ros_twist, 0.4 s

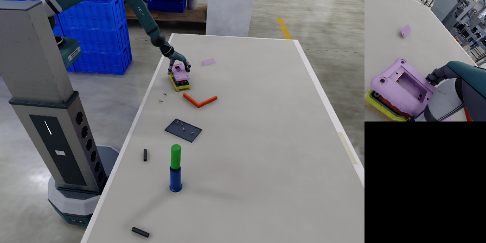R 325 -540 836, 1 4 -100, 38 -92 -3, 89, tips 15 -7 125, 21 97 126, 4 97 126. Base. Camera -906 -732 1551, 74 10 -66, 14 -99 0

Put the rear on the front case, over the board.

twist: {linear: {x: 0.000, y: 0.000, z: 0.000}, angular: {x: 0.00, y: 0.00, z: 0.00}}
gripper: {position: 0.074}
thumb: {thumb_x: 0.000, thumb_y: 0.000, thumb_z: 0.000}
index: {index_x: 0.000, index_y: 0.000, index_z: 0.000}
middle: {middle_x: 0.000, middle_y: 0.000, middle_z: 0.000}
cmd_vel: {linear: {x: -0.012, y: 0.000}, angular: {z: 0.000}}
